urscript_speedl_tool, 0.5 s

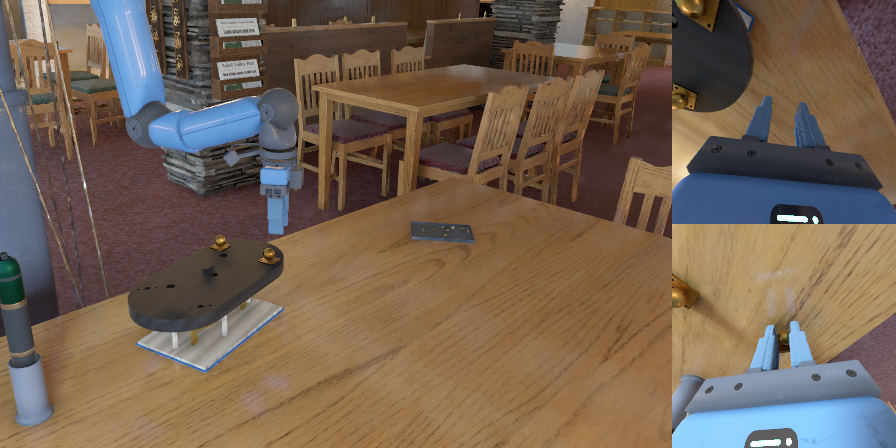R -630 548 574, 0 98 18, -100 -1 6, 20. L -97 456 1096, 0 100 -1, 11 1 99, 34. Base. Camera 573, 1 38 92, 100 -3 0

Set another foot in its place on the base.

speedl(in_tool([-0.077, -0.066, -0.033, -0.44, 0.55, 0.23]), a=5) # right
rq_move(255) # right
speedl(in_tool([0.000, 0.000, 0.000, 0.00, 0.00, 0.00]), a=5) # left
rq_move(163) # left
set_base([0.000, 0.000, 0.000])
